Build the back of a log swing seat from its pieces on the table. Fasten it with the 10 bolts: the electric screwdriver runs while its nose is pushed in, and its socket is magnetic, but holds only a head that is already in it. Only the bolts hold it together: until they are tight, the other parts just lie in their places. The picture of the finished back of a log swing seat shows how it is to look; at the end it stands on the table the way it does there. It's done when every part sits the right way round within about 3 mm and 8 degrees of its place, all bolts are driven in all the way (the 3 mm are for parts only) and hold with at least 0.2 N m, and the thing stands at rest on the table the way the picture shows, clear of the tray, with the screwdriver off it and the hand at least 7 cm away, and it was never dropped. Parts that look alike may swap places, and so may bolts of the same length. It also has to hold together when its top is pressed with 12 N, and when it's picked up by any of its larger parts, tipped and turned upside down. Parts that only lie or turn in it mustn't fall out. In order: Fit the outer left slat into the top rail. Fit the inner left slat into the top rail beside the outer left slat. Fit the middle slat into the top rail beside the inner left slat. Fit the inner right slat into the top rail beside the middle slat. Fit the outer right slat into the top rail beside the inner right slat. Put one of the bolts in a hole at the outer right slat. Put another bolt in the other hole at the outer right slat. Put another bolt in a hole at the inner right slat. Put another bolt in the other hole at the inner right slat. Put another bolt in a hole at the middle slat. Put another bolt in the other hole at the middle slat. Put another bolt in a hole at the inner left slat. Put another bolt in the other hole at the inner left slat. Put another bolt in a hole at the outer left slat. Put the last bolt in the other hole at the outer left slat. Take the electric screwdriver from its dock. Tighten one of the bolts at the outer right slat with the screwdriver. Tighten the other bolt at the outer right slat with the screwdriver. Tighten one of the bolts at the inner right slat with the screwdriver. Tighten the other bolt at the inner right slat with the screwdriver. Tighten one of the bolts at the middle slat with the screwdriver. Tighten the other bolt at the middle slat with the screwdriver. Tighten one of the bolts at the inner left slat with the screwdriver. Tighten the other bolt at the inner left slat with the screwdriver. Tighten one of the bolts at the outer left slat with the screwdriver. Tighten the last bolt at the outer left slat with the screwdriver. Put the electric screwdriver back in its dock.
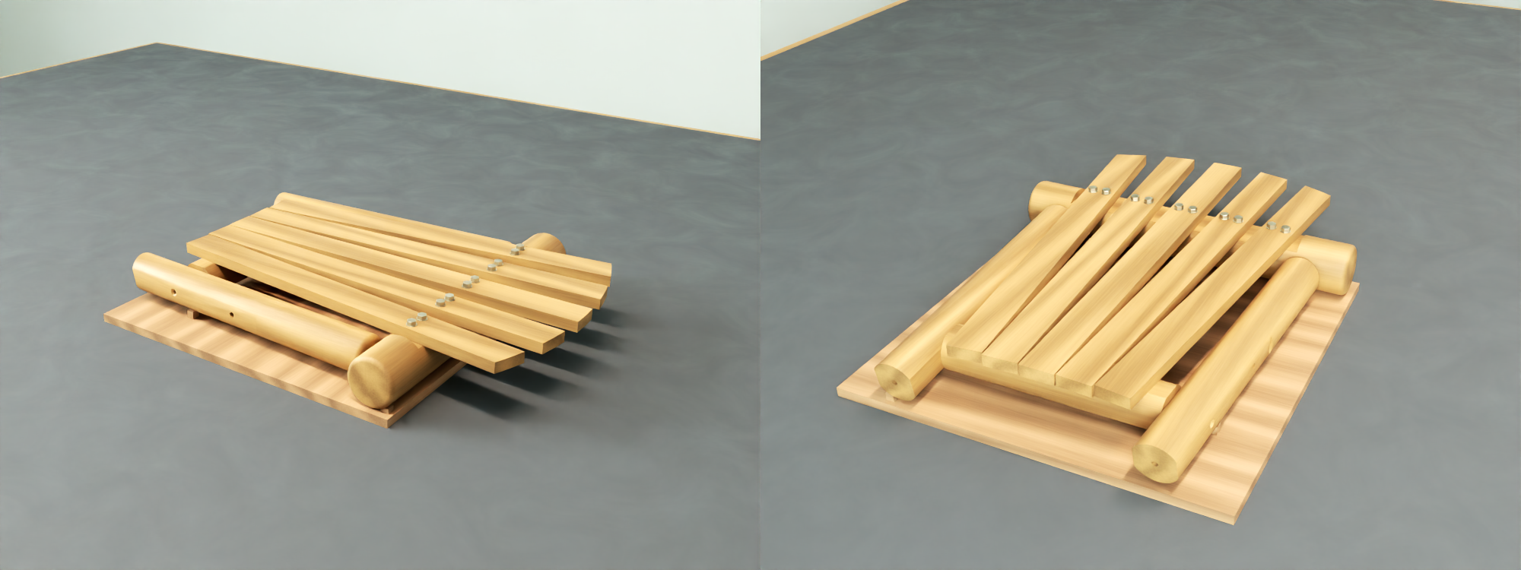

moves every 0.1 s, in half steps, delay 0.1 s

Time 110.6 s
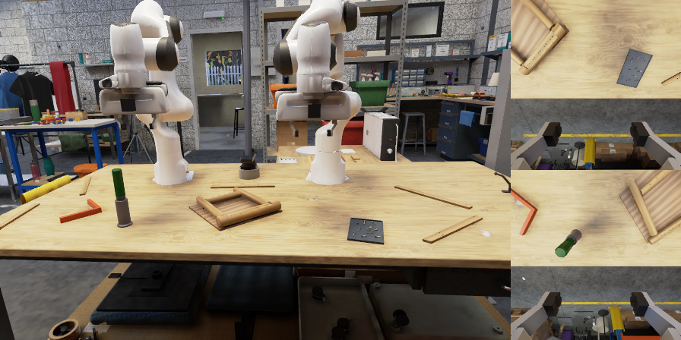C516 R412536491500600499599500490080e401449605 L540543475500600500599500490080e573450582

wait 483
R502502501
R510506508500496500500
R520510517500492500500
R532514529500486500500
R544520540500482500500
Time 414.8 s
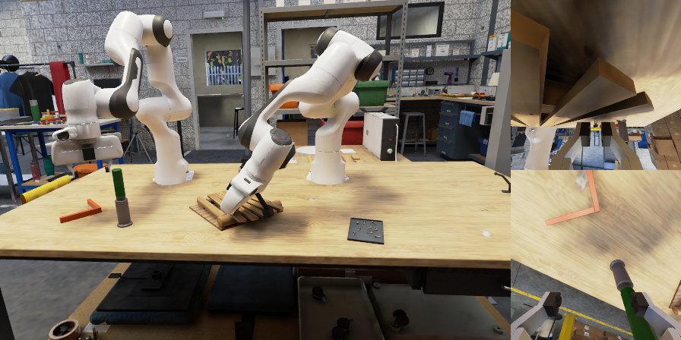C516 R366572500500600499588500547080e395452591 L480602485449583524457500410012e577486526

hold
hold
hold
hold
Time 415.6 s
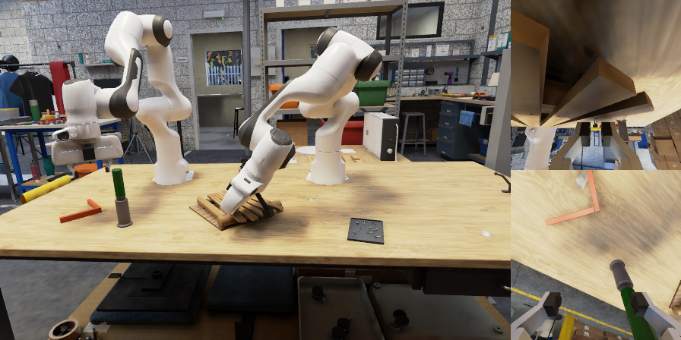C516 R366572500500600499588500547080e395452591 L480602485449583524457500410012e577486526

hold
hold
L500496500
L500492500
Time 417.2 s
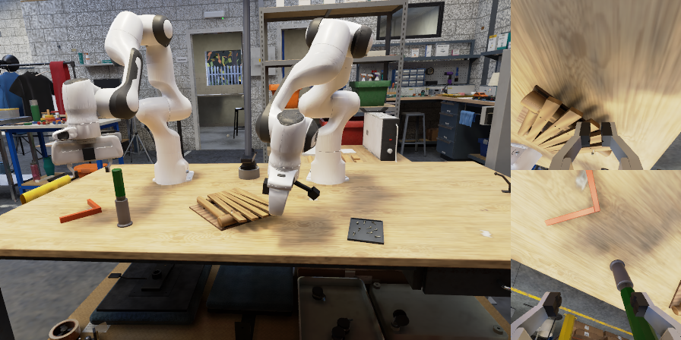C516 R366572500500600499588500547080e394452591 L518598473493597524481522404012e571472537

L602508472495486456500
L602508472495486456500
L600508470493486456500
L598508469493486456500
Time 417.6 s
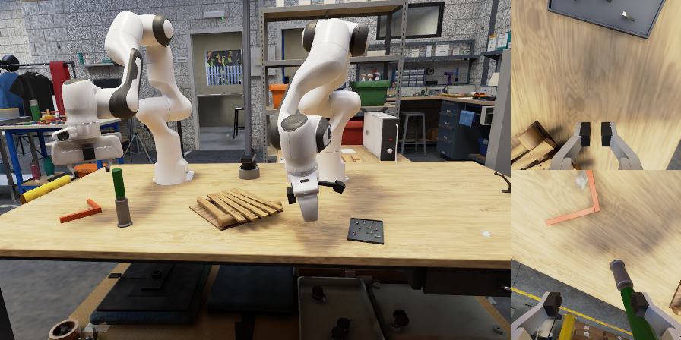C516 R366572500500600499588500547080e394452591 L540599467521595523499524403012e568472537

L598508471491488455500
L600510471491488455500
L597512473491490457500
L593516473490490459500
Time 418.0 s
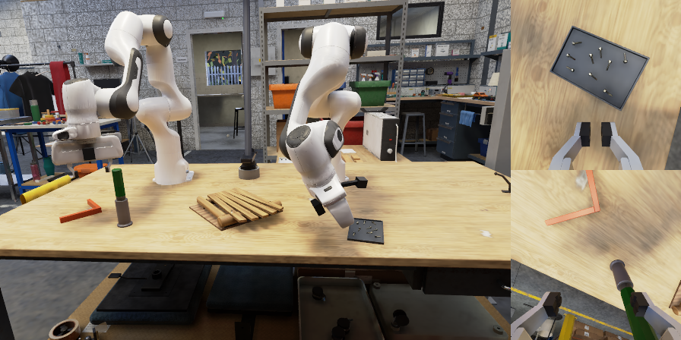C516 R366572500500600499588500547080e395452591 L561601461548585521516515403012e566476534

L579516477490492465500
L565514481490494472500
L547510486494498479500
L528510490497500484500
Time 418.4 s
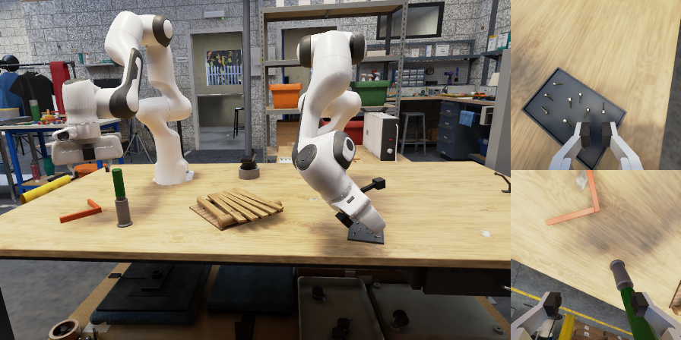C516 R366572500500600499588500547080e395452591 L579603456566572520526503403012e563482529

L514506496
hold
hold
L498502499
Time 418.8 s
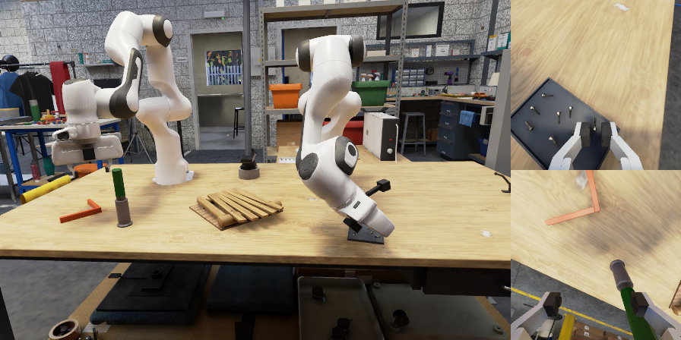C516 R366572500500600499588500548080e395452591 L583605455571568519526500404012e563485528

hold
hold
hold
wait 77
L500504500
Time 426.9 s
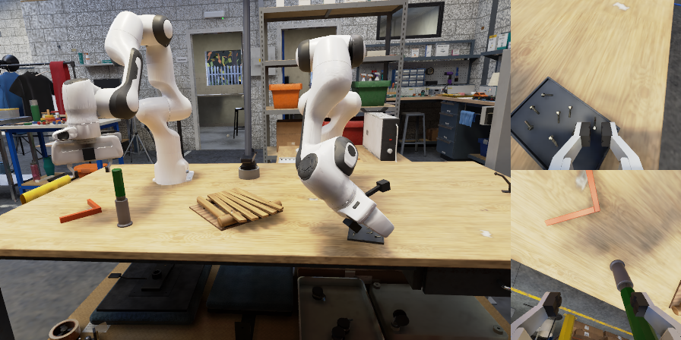C516 R366572500500600499588500547080e395452591 L583605455571568519526500403012e562485528

L499510502500502500500
L499518502500506500500
L500522500500508500500
L500522500
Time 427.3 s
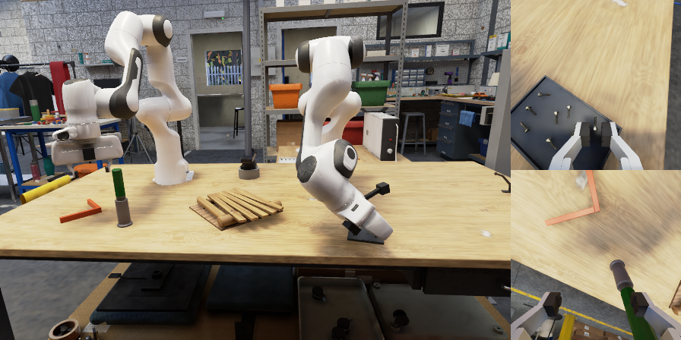C516 R366572500500600499588500547080e395452591 L583607455571568517523500403012e562486527

L502520501500502500500
L500514500
hold
L498502499
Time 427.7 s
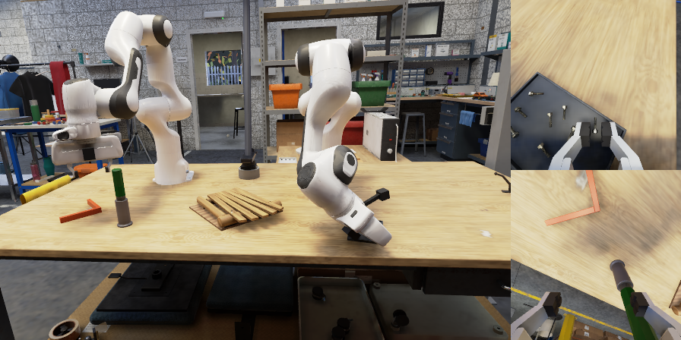C516 R366572500500600499588500547080e395452591 L583611455572568516522500402012e562488526

L500502500500500500488
hold
hold
hold
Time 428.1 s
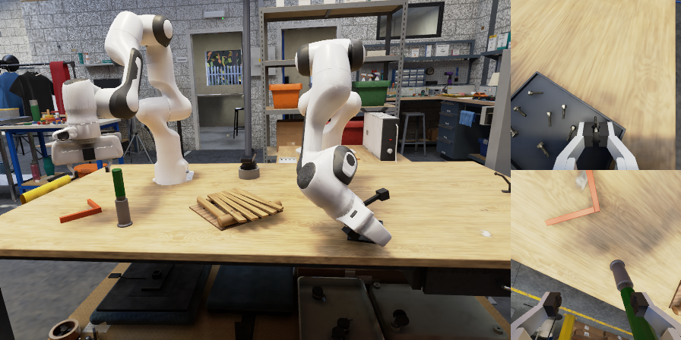C516 R366572500500600499588500547080e395452591 L583611455572568516522500402006e562488526

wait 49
L499498502
L499492502
L496484501499500502500
L489476503500502506500
L474470508505504512500
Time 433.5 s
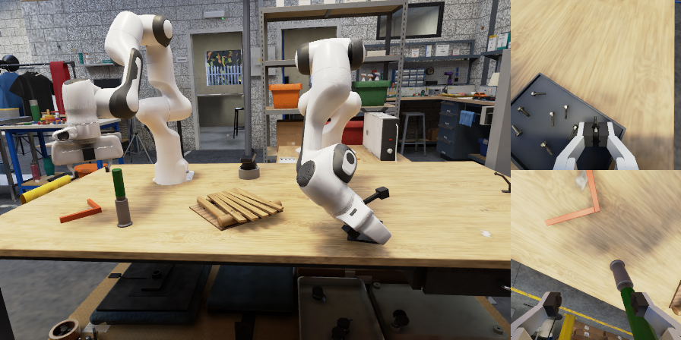C516 R366572500500600499588500547080e395452591 L582609455571568516522500402006e562487527

L458468512506504519500
L439470518508504526500
L424474526510506533500
L411480528511510537500
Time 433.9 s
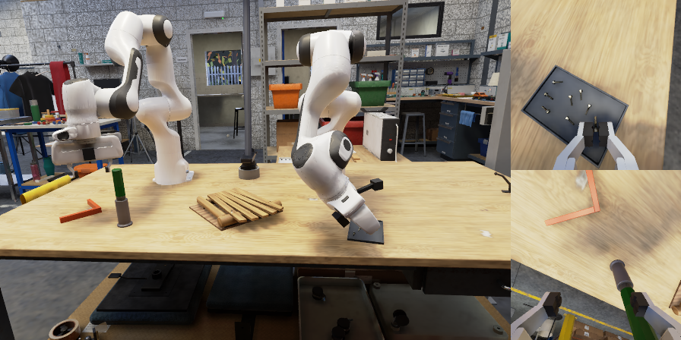C516 R366572500500600499588500547080e395452591 L574603458562576516518507402006e564480532

L405482528512510542500
L402486529511512544500
L402488529509512543500
L400490529509512543500
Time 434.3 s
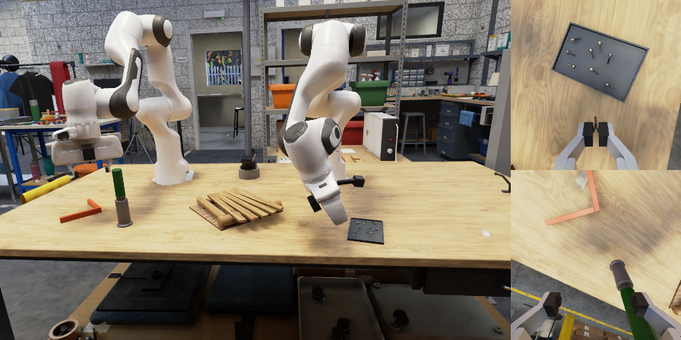C516 R366572500500600499588500547080e395452591 L554599464540590519505518402006e566473537

L401490527507512542500
L400492529507512544500
L400492530505512544500
L399492532502512545500
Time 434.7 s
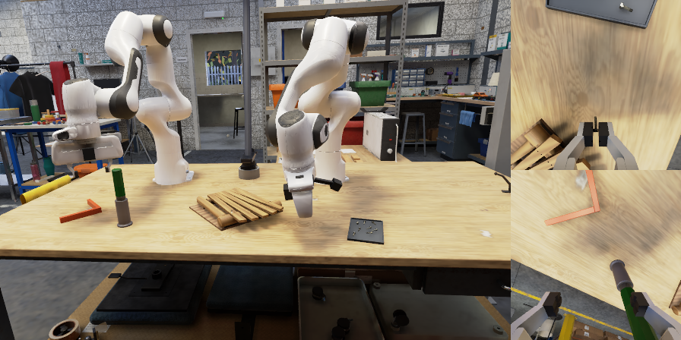C516 R366572500500600499588500547080e395452591 L532597470513597521489523403006e569470539

L397494532502512545500
L397494532502514545500
L399494532500514544500
L402492529498512544500
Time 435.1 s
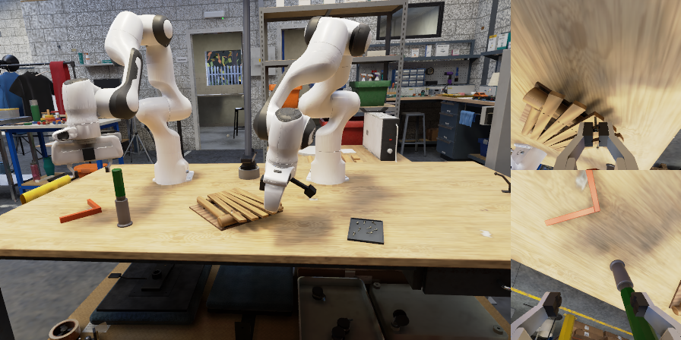C516 R366572500500600499588500547080e395452591 L510596477484596523472518406006e571470539

L405492526499510542500
L417492522498510537500
L433494518498508531500
L451496514498506525500
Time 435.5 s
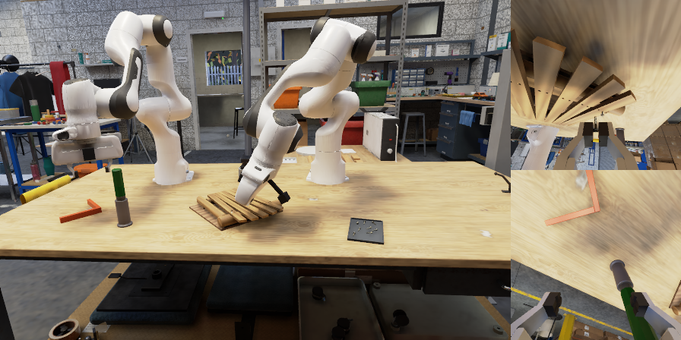C516 R366572500500600499588500548080e395452591 L490594483460588524460506409006e575475534

L466498508499502516500
L482498505501500509500
L493500502501500504500
hold
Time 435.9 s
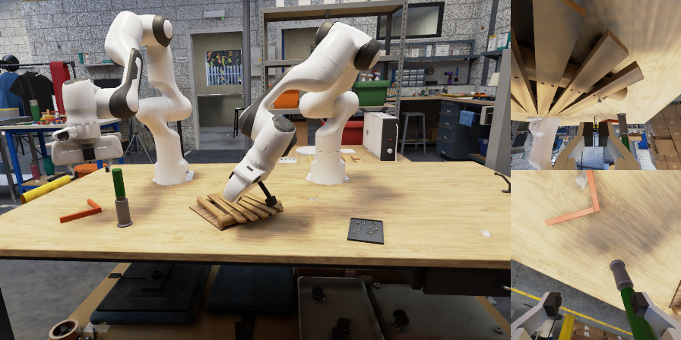C516 R366572500500600499588500547080e395452591 L482593485450583524457501410006e577479531

hold
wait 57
L500502500
L500508500
L499516502
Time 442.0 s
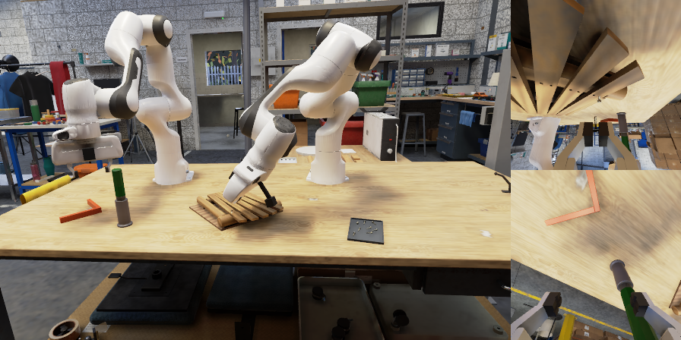C516 R366572500500600499588500547080e395452591 L482593485449582524457500410006e578479531

L500524500
L500526500
L502522501
L499516502
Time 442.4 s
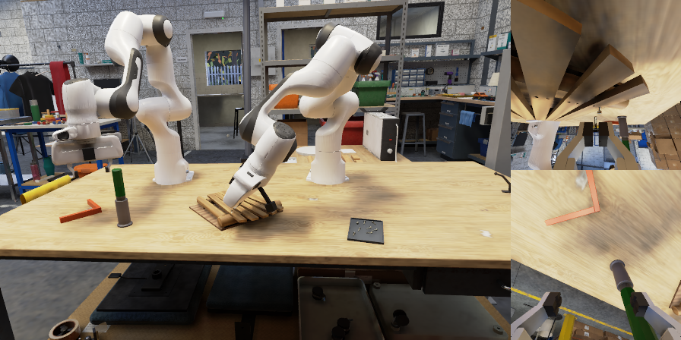C516 R366572500500600499588500548080e395452591 L482598485449582524457500410006e577482528

L499510502
L499506502
L502504501
hold
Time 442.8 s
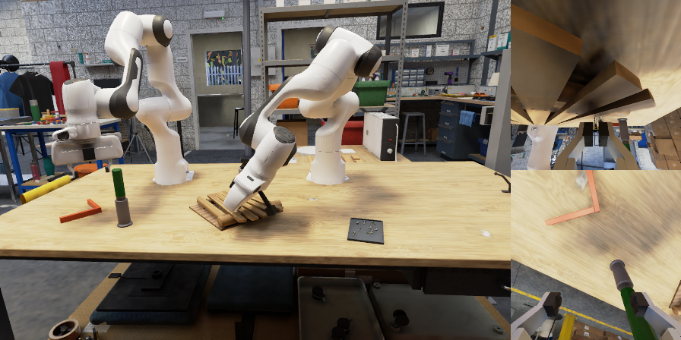C516 R366572500500600499588500547080e395452591 L482600485449582524457500410006e577483527

L498500499
hold
L498502499
hold
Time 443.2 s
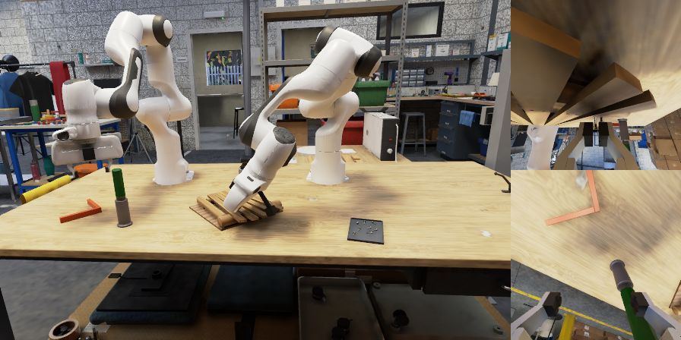C516 R366572500500600499588500547080e395452591 L482601485449582524457500410006e577483527

L502502501
hold
hold
L501504503
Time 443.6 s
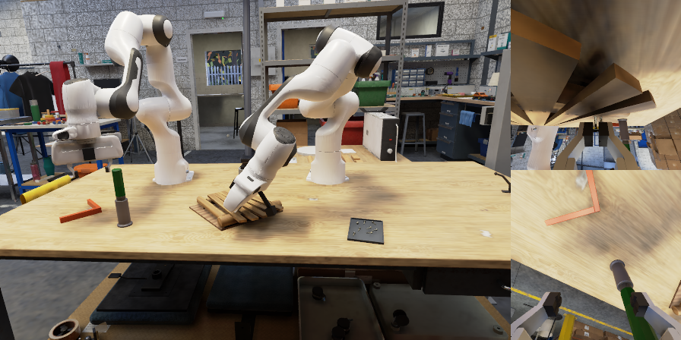C516 R366572500500600499588500547080e395452591 L482601485449582524457500410006e577484527

hold
hold
L500504500
hold
